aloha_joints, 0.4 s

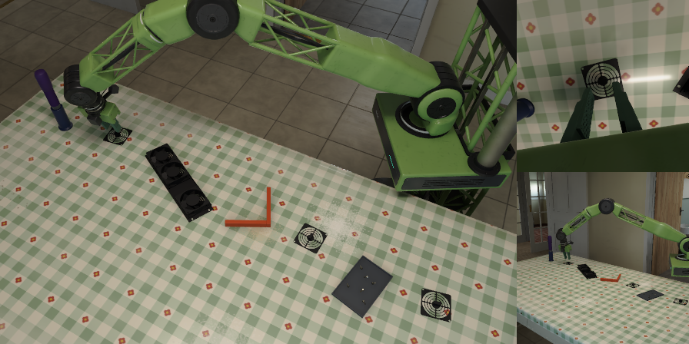R joints 1 61 65 -17 60 -60, 1062 -73 44, -10 -24 -96, -93 36 0, 32. Torso joints 605. Base. Camera 625 967 1084, -3 -62 -78, -100 4 0
[0.014, 1.071, 1.140, -0.292, 1.043, -1.054, 0.31, 0.605, 0.000, 0.000, 0.000]

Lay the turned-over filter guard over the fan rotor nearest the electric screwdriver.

[0.026, 1.095, 1.158, -0.301, 1.000, -1.050, 0.31, 0.605, 0.000, 0.000, 0.000]
